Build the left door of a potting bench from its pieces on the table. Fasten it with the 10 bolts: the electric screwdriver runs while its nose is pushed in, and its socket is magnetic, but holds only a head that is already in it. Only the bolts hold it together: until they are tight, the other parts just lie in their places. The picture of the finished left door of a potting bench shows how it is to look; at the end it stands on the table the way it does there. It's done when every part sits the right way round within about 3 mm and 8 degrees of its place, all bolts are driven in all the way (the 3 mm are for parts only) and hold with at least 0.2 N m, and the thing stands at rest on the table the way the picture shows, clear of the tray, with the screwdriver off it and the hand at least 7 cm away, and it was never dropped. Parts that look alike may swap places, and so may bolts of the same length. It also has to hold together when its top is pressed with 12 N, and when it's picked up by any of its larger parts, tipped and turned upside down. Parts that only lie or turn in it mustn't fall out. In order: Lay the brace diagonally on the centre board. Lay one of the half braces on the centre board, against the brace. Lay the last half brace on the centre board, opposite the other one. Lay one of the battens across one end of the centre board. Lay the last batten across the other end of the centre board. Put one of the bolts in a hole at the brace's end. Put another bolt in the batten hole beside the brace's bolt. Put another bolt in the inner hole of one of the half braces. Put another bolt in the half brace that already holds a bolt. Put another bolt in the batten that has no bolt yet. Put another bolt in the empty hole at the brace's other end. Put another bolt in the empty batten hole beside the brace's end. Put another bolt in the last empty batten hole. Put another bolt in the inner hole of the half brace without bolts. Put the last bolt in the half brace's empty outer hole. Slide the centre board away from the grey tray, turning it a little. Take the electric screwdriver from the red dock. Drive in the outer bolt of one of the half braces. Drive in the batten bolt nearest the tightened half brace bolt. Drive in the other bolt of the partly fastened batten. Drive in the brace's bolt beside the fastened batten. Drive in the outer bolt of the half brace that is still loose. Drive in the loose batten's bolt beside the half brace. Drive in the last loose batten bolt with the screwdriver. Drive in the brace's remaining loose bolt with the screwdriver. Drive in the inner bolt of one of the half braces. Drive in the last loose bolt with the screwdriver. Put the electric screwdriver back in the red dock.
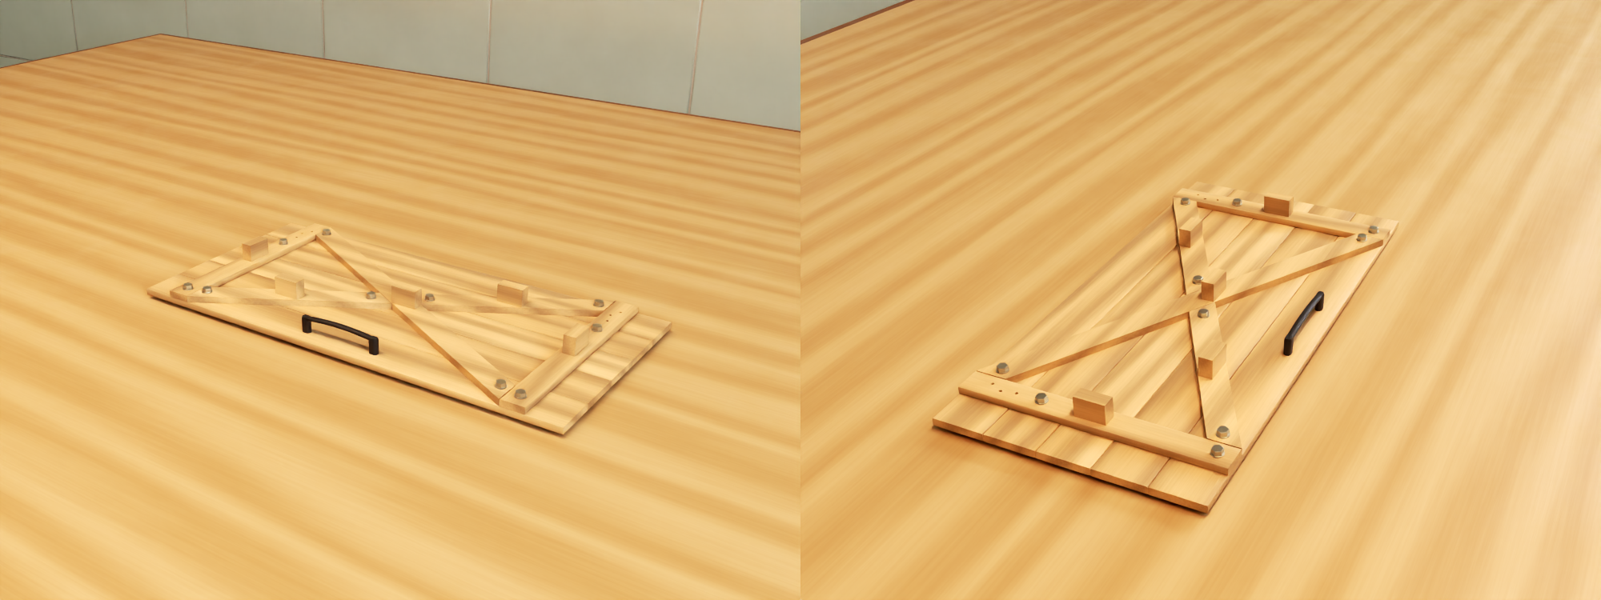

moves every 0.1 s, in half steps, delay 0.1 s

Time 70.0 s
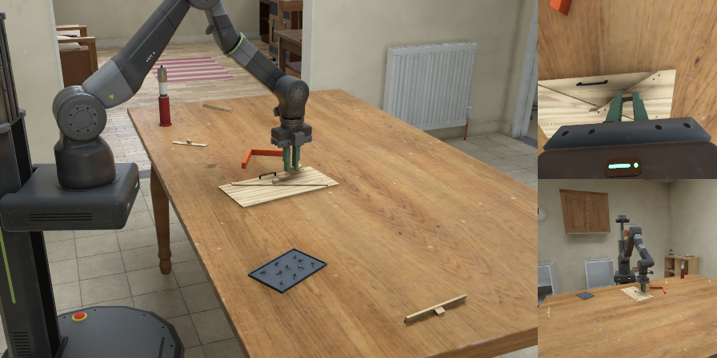C523 R517661638501600499587499550017e456533628

R498504501
R497502499
R499502496
R499502496
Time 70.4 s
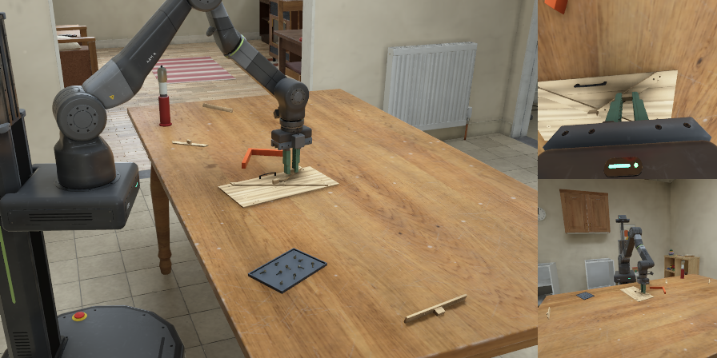C523 R517663638501600499587499550017e456534629

hold
R499500498
hold
R499500496
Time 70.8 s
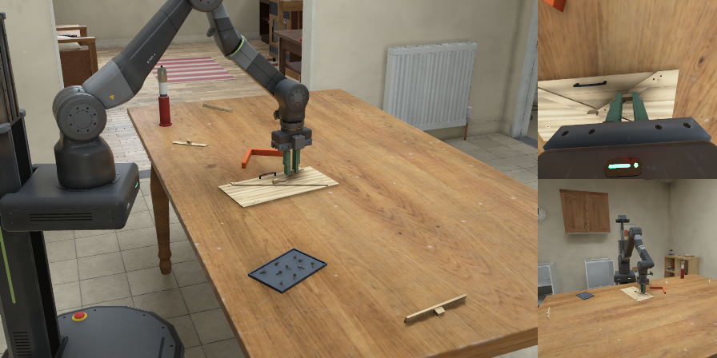C523 R517663638501600499587499550017e457534629

hold
R497502499
hold
hold
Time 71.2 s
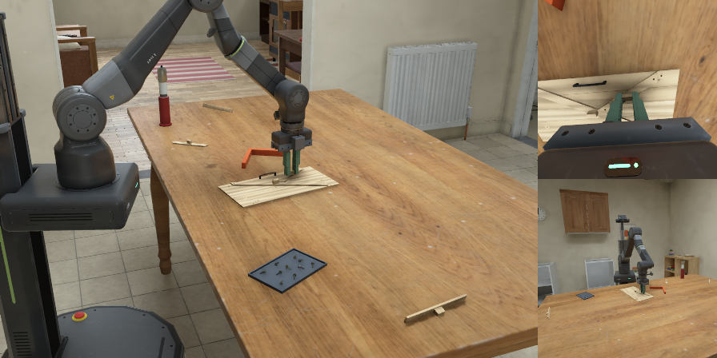C523 R517664638501600499587499550017e457534628

R497500499
hold
R499500498
R499502498
hold
hold
hold
R497504499
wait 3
R497498499
hold
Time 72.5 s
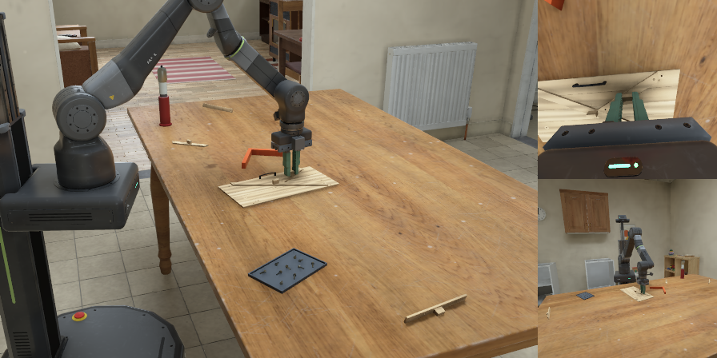C523 R517664638502600500587499550017e457535629

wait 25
R499498498500500500514
R499498498500500500511
hold
hold
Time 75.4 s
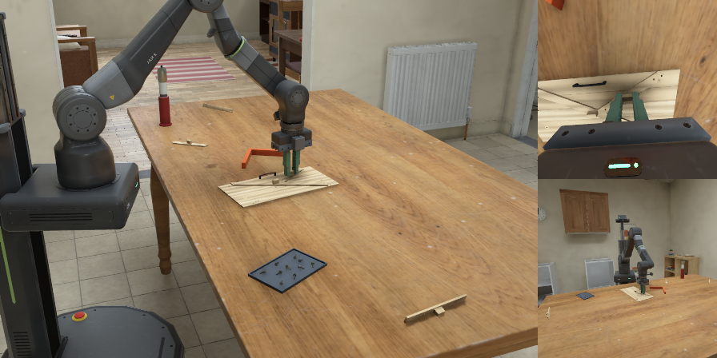C523 R517664638501600499587499550017e457534629

hold
hold
R497496499
R497486499
R500474500
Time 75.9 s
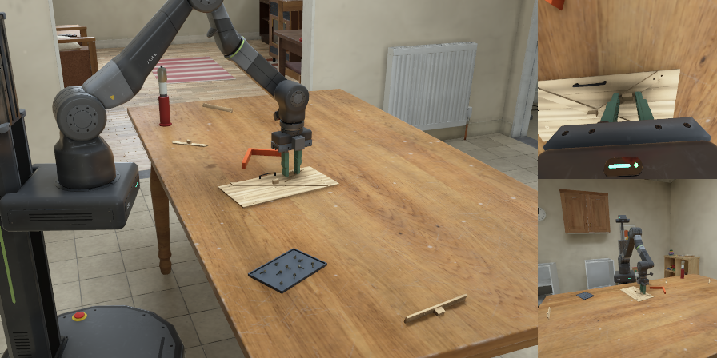C523 R517664638501600499587499550028e457534628

R500464500
R499460498
R497466497
R497476499
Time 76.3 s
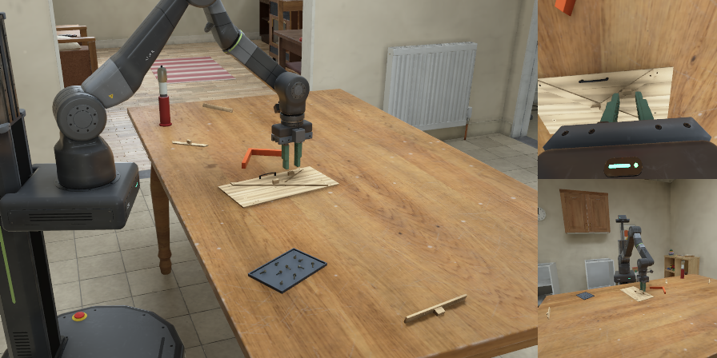C523 R517657638502600499587499550028e454531627

R497488499
hold
hold
hold
hold
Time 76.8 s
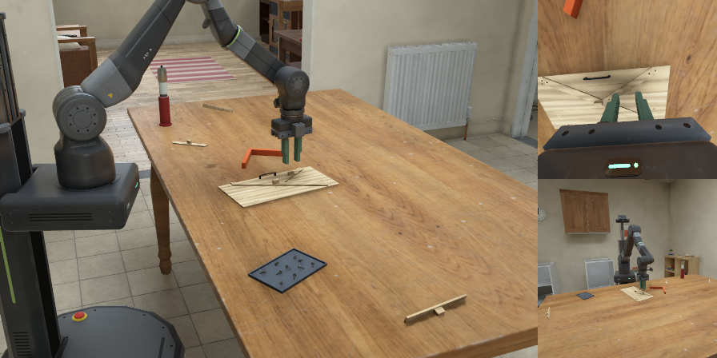C523 R517654638501600499587499550028e453529626

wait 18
B498505500
B495515500
B491527500
B488538500
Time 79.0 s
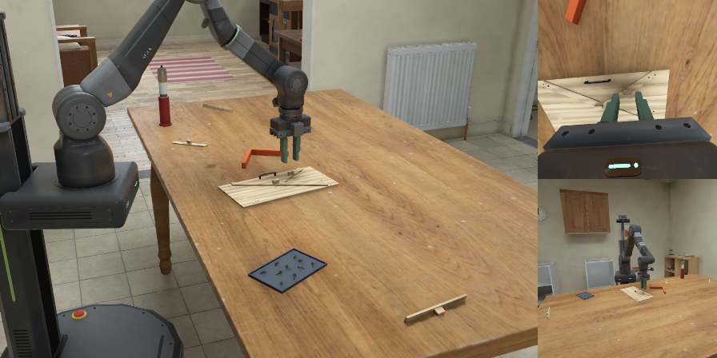C523 R515654641501600500587499550028e452529629

B485547500
B483553500
B481558500
B480562500
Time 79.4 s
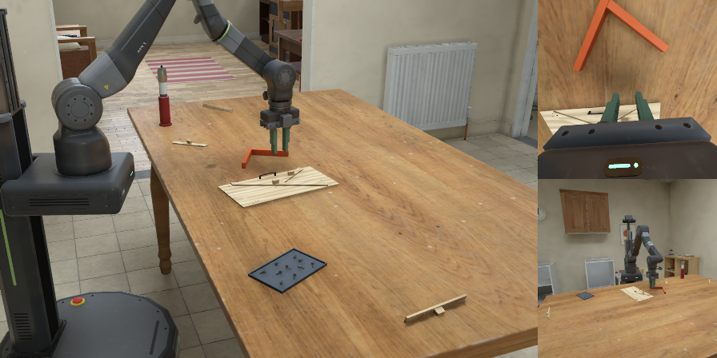C523 R507654662501600499587499550028e444529648

B479563500
B480561500
B482557500
B484551500
